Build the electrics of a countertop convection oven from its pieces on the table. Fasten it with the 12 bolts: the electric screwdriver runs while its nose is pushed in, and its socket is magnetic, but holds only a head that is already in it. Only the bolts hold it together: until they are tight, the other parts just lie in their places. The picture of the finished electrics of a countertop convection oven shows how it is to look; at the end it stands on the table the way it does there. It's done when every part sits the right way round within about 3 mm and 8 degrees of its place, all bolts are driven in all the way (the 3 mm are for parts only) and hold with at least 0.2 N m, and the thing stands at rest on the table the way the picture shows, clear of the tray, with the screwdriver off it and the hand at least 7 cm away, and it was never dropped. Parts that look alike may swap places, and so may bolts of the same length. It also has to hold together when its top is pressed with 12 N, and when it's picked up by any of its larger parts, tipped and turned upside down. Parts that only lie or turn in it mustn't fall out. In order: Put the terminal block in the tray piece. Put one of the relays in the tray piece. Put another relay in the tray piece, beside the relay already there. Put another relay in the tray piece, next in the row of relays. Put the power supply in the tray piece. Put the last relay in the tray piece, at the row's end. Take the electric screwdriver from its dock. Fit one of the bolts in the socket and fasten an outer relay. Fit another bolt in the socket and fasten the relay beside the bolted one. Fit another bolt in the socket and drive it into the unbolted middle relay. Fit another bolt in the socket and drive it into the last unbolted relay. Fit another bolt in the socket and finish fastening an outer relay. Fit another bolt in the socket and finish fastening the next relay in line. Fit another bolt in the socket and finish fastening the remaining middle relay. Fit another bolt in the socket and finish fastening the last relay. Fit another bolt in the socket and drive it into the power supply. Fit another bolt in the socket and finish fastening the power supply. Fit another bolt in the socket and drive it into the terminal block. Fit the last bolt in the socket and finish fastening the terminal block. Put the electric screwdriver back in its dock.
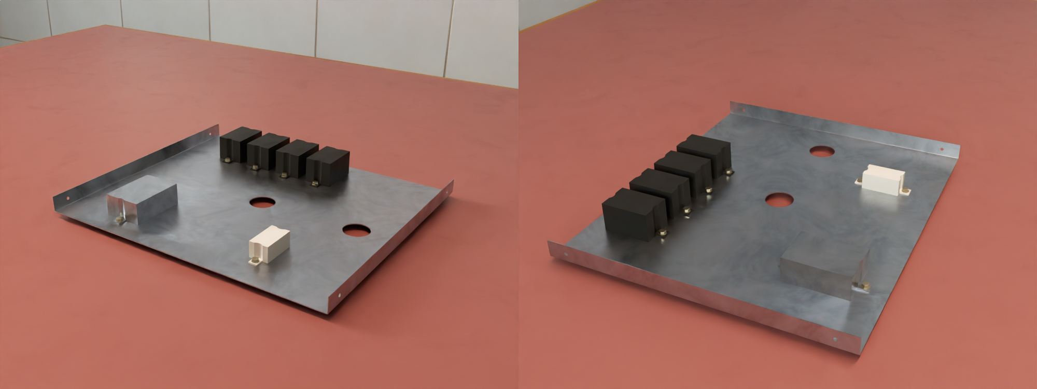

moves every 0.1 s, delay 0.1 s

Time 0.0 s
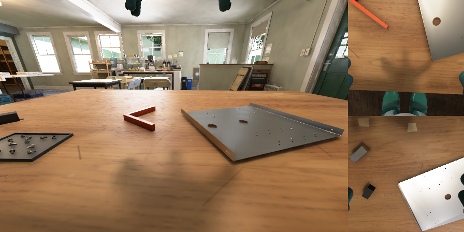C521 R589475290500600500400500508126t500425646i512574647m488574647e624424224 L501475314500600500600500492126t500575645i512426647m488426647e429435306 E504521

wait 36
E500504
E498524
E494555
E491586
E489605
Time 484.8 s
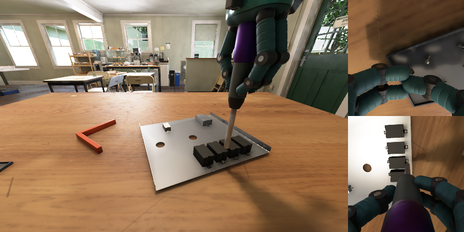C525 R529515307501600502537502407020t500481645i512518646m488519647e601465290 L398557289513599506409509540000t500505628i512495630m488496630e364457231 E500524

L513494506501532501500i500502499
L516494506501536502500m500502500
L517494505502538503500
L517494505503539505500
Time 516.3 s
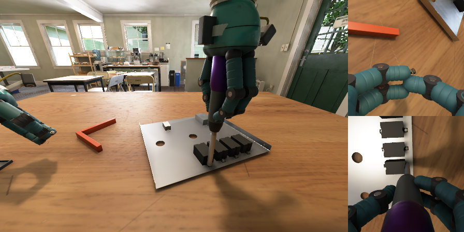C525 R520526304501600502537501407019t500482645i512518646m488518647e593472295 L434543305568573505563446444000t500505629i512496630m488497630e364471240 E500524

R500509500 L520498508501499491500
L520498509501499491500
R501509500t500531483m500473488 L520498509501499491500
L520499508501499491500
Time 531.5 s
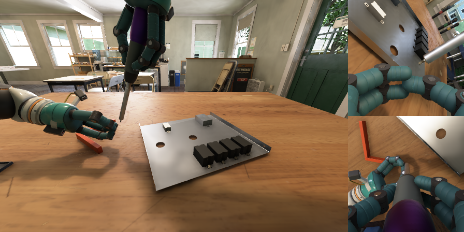C525 R479506320467594498585529456019t500482645i512518646m488519647e567471301 L463546317593535511535424446000t500504628i512498629m488497630e373502249 E500524

R528504497496518491500 L476501495477489507500t500504500i500494501m500496500
R538507495495523489500 L470501493471485509500t500510502i500489502m500491501
R544508494495526487500 L467501491467482511500t500507502i500492502m500493501
R544507493496527487500 L467500491467480511500t500507501i500493501m500493501
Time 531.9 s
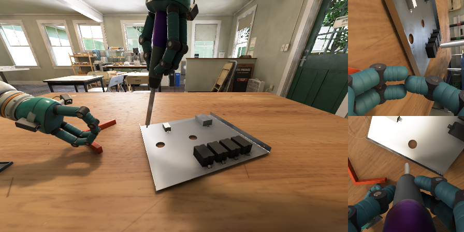C525 R493509319480598500572514432019t500482645i512518646m488519647e574469300 L452547314586550512551415485000t500509628i512492630m488492630e369490247 E500524

R541506494498526488500 L467500491468478510500t500504501
R535508495499522489500 L465499490469476511500
R527511497499517491500 L465499489470475511500
R517515498499511494500 L466501491471473511500
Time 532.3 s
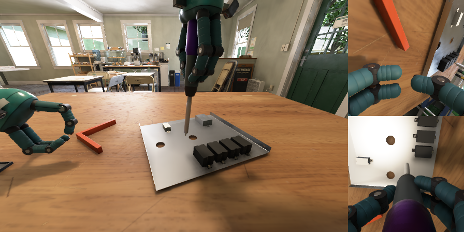C525 R510512317497600501544502410019t500482645i512518646m488519647e583467298 L436547310573568511558431543010t500514630i512487630m488487631e365475244 E500524

R509518499499506497500 L466502492473471512500
R504517500 L467501493475470512500
R501513500 L469500492477470511500
R500510500500500500500 L468500490478468512500
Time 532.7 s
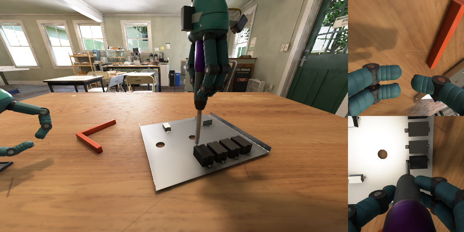C525 R514520317501600500537500407019t500482645i512518646m488519647e585470297 L421548306556582509538465586010t500514630i512487630m488487631e365465240 E500524

R500506501 L467500489480467512500
L467501490482465512500
L467502491484464513500
L467502492486464513500
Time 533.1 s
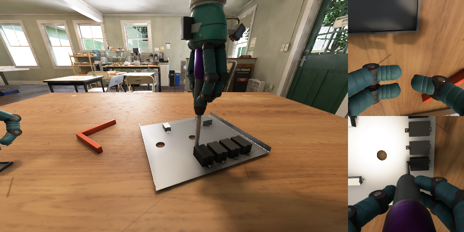C525 R514522317502600500537500407019t500482645i512518646m488519647e585472297 L407548301536593506493496600010t500514630i512487630m488487631e364459236 E500524

L468501492488464512500
L467500491490463513500
L468500492492464513500
L471500493494467512500
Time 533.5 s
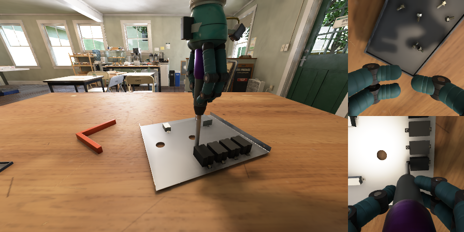C525 R514522317502600500537500407019t500482645i512518646m488519647e585472297 L392549297515599504442506581010t500514630i512487630m488487631e364456232 E500524

L476501494495473510500
L483501496497481507500
L490502497498488504500
L495501498499494502500
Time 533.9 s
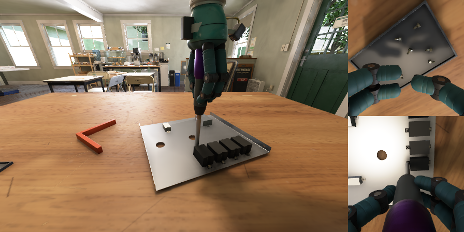C525 R514522317502600500537500407019t500482645i512518646m488519647e585472297 L382549295502600500417501555010t500514630i512487630m488487631e364455231 E500524

hold
hold
hold
hold
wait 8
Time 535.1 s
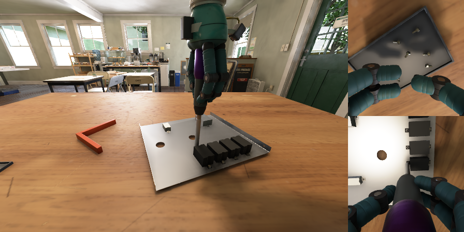C525 R514522317502600500537500407019t500482645i512518646m488519647e585472297 L382550295500600500415501553010t500514630i512487630m488487631e364455231 E500524

hold
hold
hold
hold
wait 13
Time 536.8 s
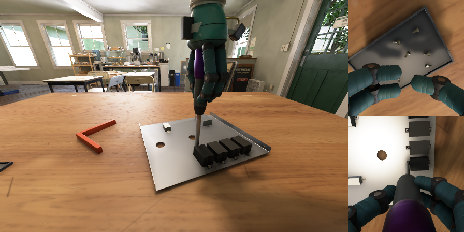C525 R514522317502600500537500407019t500482645i512518646m488519647e585472297 L382550294500600500415501553010t500514630i512487630m488487631e364455231 E500524

hold
hold
hold
hold
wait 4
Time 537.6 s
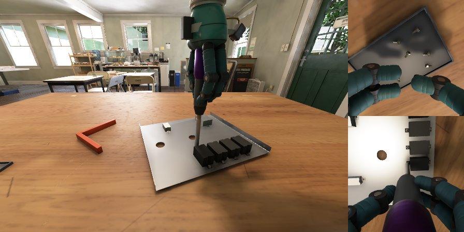C525 R514522317502600500537500407019t500482645i512518646m488519647e585472297 L382550294500600500415501553010t500514630i512487630m488487631e364455231 E500524

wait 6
Rt500530485
hold
hold
hold
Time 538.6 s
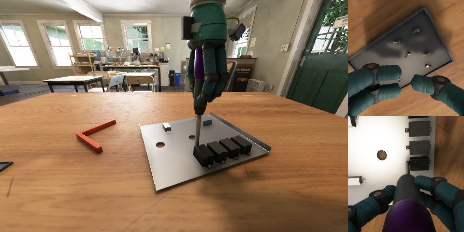C525 R514522317502600500537500407019t500482645i512518646m488519647e585472297 L382550294500600500415501553010t500514630i512487630m488487631e364455231 E500524

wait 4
R500499498 L500502500500499500500
R501499496 L500505499500498500500t500499500m500501500
R502500496 L499510498500495500500
R502501498 L499515497500491500500i500501500
R501502499 L498519497500489500500
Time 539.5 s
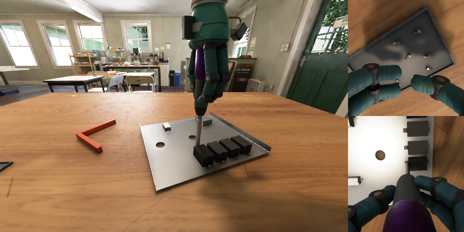C525 R515522316502600501537500407019t500482645i512518646m488519647e586472297 L381552294500600500413500549009t500514630i512487630m488487631e364456232 E500524

R500502499 L498519499500490500500
R500501499 L498517499500493500500e501505507
R500501500 L499512499500496500500
R500501500 L499507500
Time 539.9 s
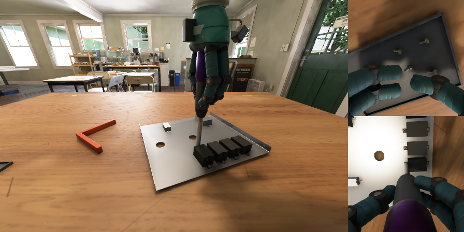C525 R515524316502600501537500407019t500482645i512518646m488519647e586472297 L381560293501600499407501537009t500513630i512488630m488488630e364459234 E500524

R499500501 L498504500
R499501501 L499503500
L500503500
R500500501 L501502500
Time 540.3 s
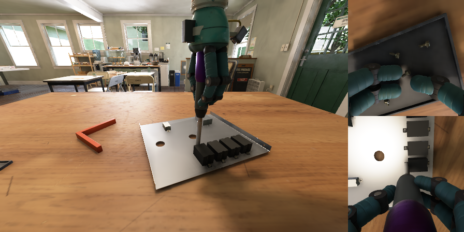C525 R515524316502600500537500407019t500482645i512518646m488519647e586472297 L380562294500600500406501535008t500513630i512488630m488488630e364459235 E500524

hold
L500501500
hold
hold
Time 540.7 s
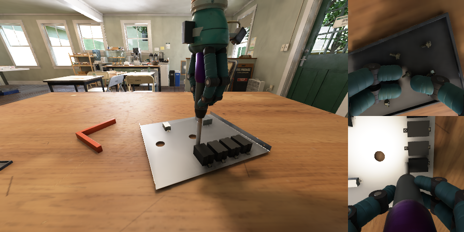C525 R515524317502600500537500407019t500482645i512518646m488519647e586473297 L380562294500600500406500535008t500513630i512488630m488488630e364459236 E500524

hold
hold
Lt500498500i500502500m500502500
Lt500496500i500505500m500505500
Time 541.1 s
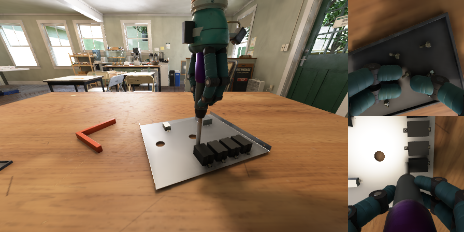C525 R515524317502600500537500407019t500482645i512518646m488519647e586473297 L380562294500600500406500535008t500513629i512488630m488488630e364459236 E500524

Lt500496500
Lt500496500i500505500m500505500
Lt500496500i500504500m500505500
Li500499500
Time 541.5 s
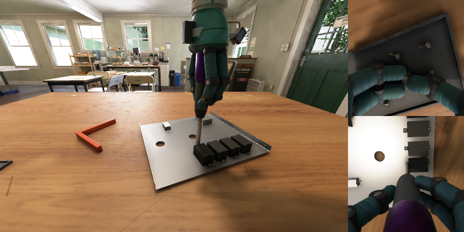C525 R515524317502600500537500407019t500482645i512518646m488519647e586473297 L380562293500600500406501535000t500509629i512493630m488493630e364459236 E500524

Lt500501500i500499500m500499500
hold
Lt500501500i500502500m500499500
hold
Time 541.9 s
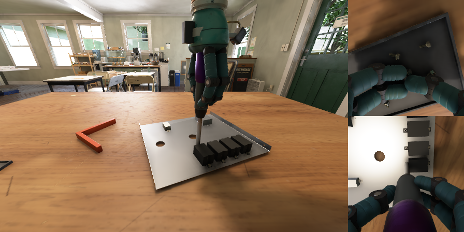C525 R515524317502600500537500407019t500482645i512518646m488519647e586473297 L380562293500600500406501535000t500508629i512492630m488494630e364459236 E500524

Lm500501500
hold
hold
hold
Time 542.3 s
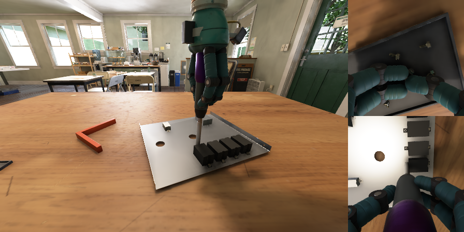C525 R515524317502600500537500407019t500482645i512518646m488519647e586473297 L380562293500600500406501535000t500508629i512494630m488495630e364459236 E500524

hold
hold
Ri500475489
hold
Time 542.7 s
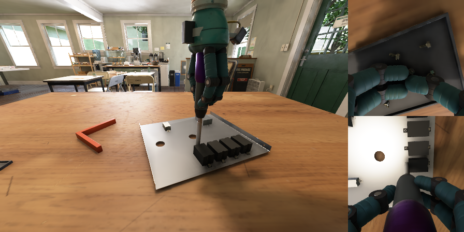C525 R515524317502600500537500407019t500482645i512518646m488519647e586473297 L380562293500600500406501535000t500508629i512494630m488495630e364459236 E500524

Lt500499500i500501500m500501500
Lt500497498i500503499m500502499
L500500500t500495497i500504498m500504498
L500498500
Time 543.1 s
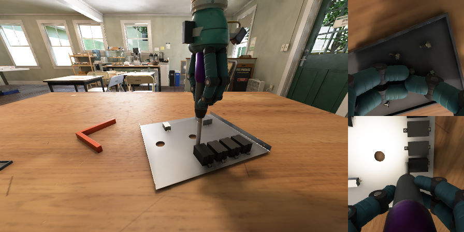C525 R515524317502600500537500407019t500482645i512518646m488519647e586473297 L380562293500600500406501535000t500507629i512495630m488495630e364459236 E500524

L500496500t500498500i500501500m500501500
L500494500
L499492500m500501500
L500490500t500498499i500502499
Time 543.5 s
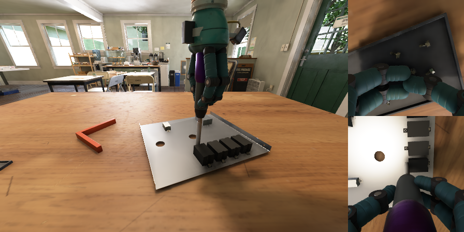C525 R515524317502600500537500407019t500482645i512518646m488519647e586473297 L380561293500600500406501535000t500506629i512496630m488496630e364458235 E500524

L500489499m500502499
hold
L500498500
hold
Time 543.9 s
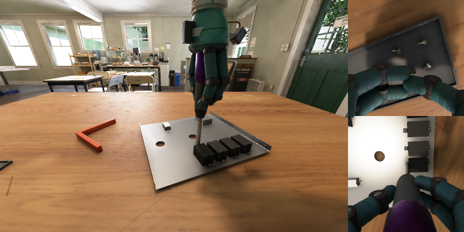C525 R515524317502600500537500407019t500482645i512518646m488519647e586472297 L380557293500600500406500535000t500505629i512496630m488496630e364457233 E500524

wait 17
L501500500500502500500
R500500500 L503499501500506500500
R500501500 L506498502500513500500
R500502500 L509497503500521500500
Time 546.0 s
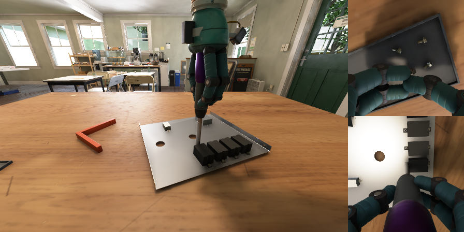C525 R515524317502600500537500407019t500482645i512518646m488519647e586473297 L381557294500600500408501539000t500505629i512496630m488496630e364457234 E500524

R500503500 L513496504500529500500
R500505501 L516495504500535500500
R499505501 L516494504500538500500
R499505501 L516494504500538500500
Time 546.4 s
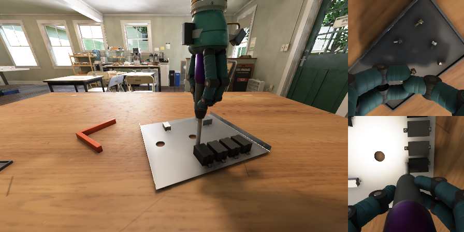C525 R515525317502600500537500407019t500482645i512518646m488519647e586473297 L386555295500600500431501573000t500505629i512496630m488496630e364458235 E500524

R500505501 L516495505500539500500
R500505500 L517495505500539500500
R499504499 L518495506501539500500
R499504498 L517496505501538500500
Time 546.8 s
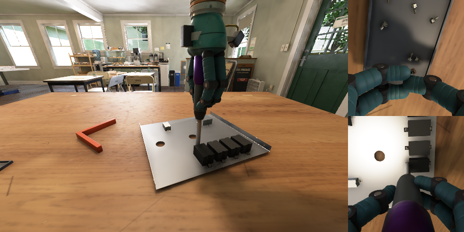C525 R514525317502600500537500407019t500482645i512518646m488519647e585473297 L393553297500600500483500599000t500505629i512496630m488496630e365459238 E500524

R500504498 L517496504502539501500e502499506
R502504498i500476489 L517495503504539501500
R503504498 L517494503506539500500
R503504499 L516495503507539500500
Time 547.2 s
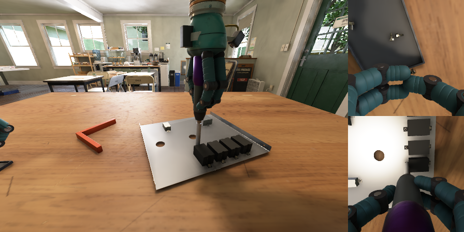C525 R514526316502600501537500407019t500482645i512518646m488519647e585473297 L401551299500600503541497591000t500505629i512496630m488496630e365459240 E500524

R503504500 L515495504507539499500
R502504501 L515495504507539498500
R501505502 L516495504508539496500
R501505502 L517496504508539495500
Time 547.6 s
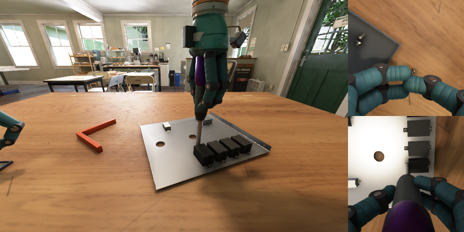C525 R515526317501600501537500407019t500482645i512517646m488519647e586474297 L408549301506599512584488552000t500505629i512496630m488496630e365458239 E500524

R500505501 L516497504507538494500
L515497505506537493500
R500506500 L515497506506536493500
R501508500 L516497506505534492500
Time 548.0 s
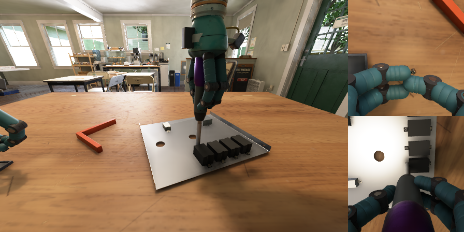C525 R515526317501600500537500407019t500482645i512518646m488519647e586474297 L415547303523596515597477497000t500505629i512496630m488496630e365458238 E500524

R501509500 L516497505504529491500
L516497505503524491500e503505511
R502510501 L516496505503518491500
Rt500531483i500477490 L516496506502511491500
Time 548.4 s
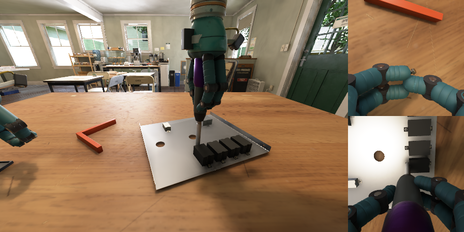C524 R517520316501600500535500406019t500482645i512517645m488519647e588468295 L424540305540591507582467453000t500505629i512496630m488496630e366455243 E500524

L516499505501505491500
L516498506501501491500
L516499507501500491500
L517498507501500491500
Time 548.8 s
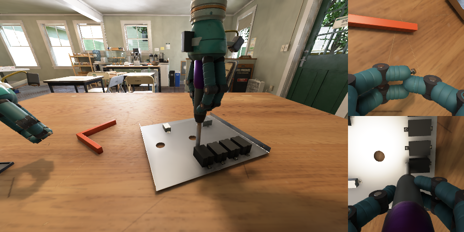C525 R515527317501600500537500407019t500482645i512518645m488519647e586474297 L430545307553585505573458446000t500505629i512496630m488496630e366464244 E500524

L517498506501500491500
L517499505501500491500
L518499505501500491500
L518499505501500491500
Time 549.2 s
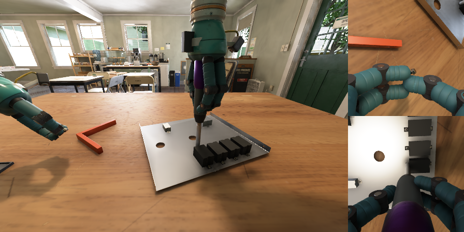C525 R515527317501600500537500407019t500482645i512518645m488519647e586474297 L437544309564577507566449445000t500505629i512496630m488496630e366468246 E500524

L517499506501500490500
L516498506501500490500
L517499504501500491500
L517500504501499491500
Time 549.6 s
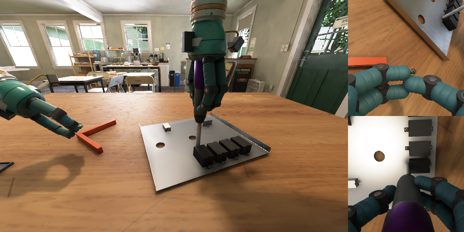C525 R515527317501600500537500407019t500482645i512518645m488519647e586474297 L445543312574567508558441444000t500505629i512496630m488496630e367473249 E500524

L517500505501499491500e503511505
L516500505501500490500
L517499505501500490500
L516500504501500491500
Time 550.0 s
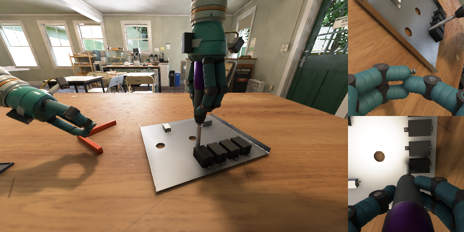C525 R515528317501600501537500407019t500482645i512518646m488519647e586475297 L452543313583556509550435443000t500505629i512496630m488496630e368479251 E500524

L516499505501500491500
L517500506501500491500
L517501506501500491500
L515501505501500492500
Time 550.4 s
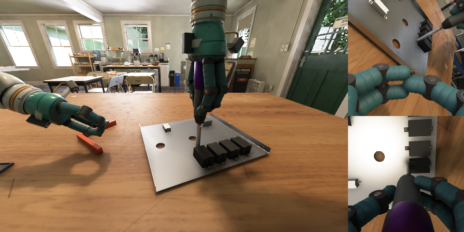C525 R515528317501600500537500407019t500482645i512518645m488519647e586475297 L460542315589544510541429442000t500505629i512496630m488496630e370487252 E500524

L512501504500500494500
L508501503500500496500
L505501502500500497500
hold
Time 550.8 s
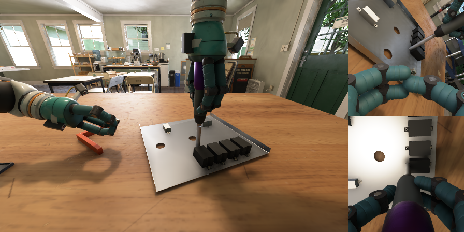C525 R515528317501600500537500407019t500482645i512518645m488519647e586475297 L465542317593535510534426441000t500505629i512496630m488496630e372493254 E500524

hold
hold
hold
hold
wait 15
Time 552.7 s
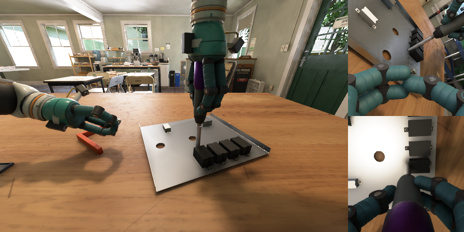C525 R515528317501600500537500407019t500482645i512518645m488519647e586475297 L466543317594534510533426441000t500505629i512496630m488496630e373494254 E500524

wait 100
R501507499
R501505499
R502502500
R502498500
R502494500
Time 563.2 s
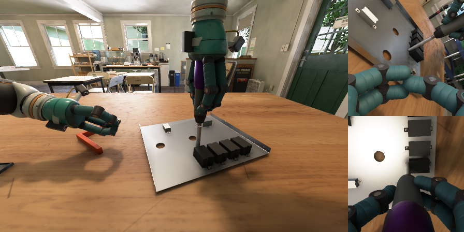C525 R515527317501600500537500407019t500482645i512518646m488519647e586474296 L466543317594534510533426441000t500505629i512496630m488496630e373494254 E500524

R501489500
R499478501501499500500
R496470502501496501500
R489469501500489503500
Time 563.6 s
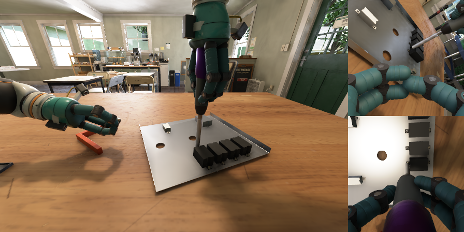C525 R515520317501600501538501408019t500482645i512518646m488519647e586471296 L466542317594534510533426441000t500505629i512496630m488496630e373494254 E500524

R481470502501481506500
R473474502501473508500
R468476503502469510500
R466476502503467511500
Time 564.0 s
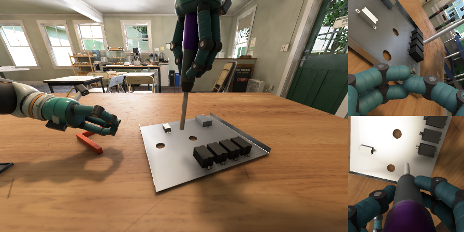C525 R505508318491600501565507424019t500482645i512518646m488519647e582467298 L466542317594534510533426441000t500505629i512496630m488496630e373494254 E500524

R467476503505467511500
R467477503506467511500
R468479503507468511500
R470484504507471510500
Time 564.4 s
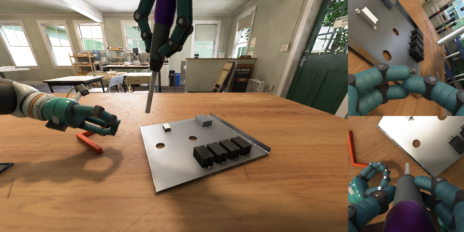C525 R490498319474597499591524465019t500482645i512518646m488519647e574466299 L466543317594534510533426441000t500505629i512496630m488496630e373494254 E500524

R476493504506477508500
R483504501504486505500
R489513499502494503500
R493513499
